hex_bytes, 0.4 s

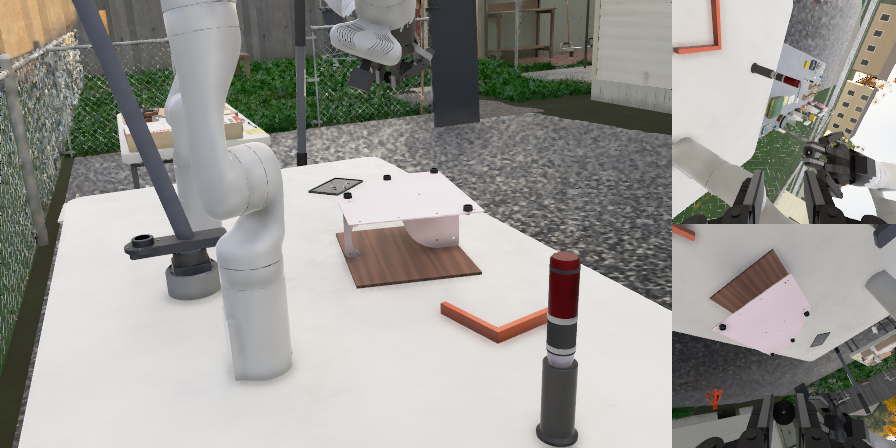R 69 105 986, 6 63 78, -88 -33 33, 16. L 71 105 1173, 12 38 -92, 39 -87 -31, 32. Camera 510, -2 32 95, 100 6 0

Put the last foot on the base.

5AA9559DF6196D59A4FEF8209108636857B5603A04
